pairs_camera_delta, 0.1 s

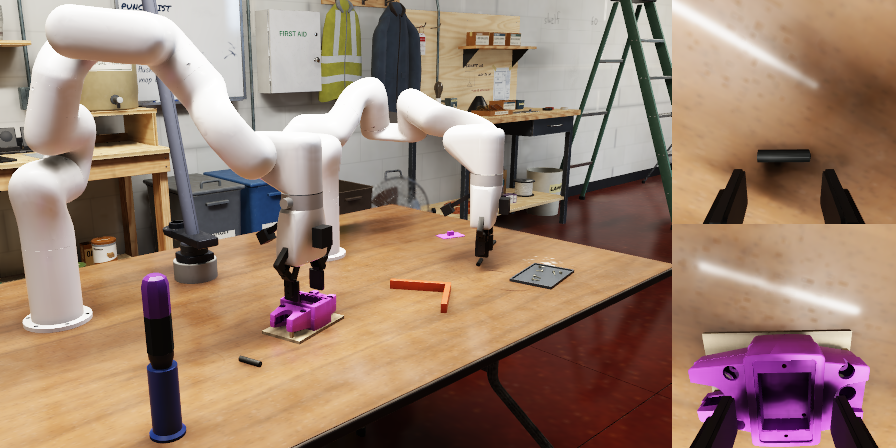R -59 114 1183, 2 97 24, 58 -20 79, 66. L 361 50 1540, 2 97 24, 38 -23 89, 53. Camera 472, -2 -97 -24

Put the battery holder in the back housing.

R: position x=-23 y=-26 z=-20 rotation rx=+0.2 ry=+9.7 rz=+2.4 | L: position x=+0 y=+0 z=+0
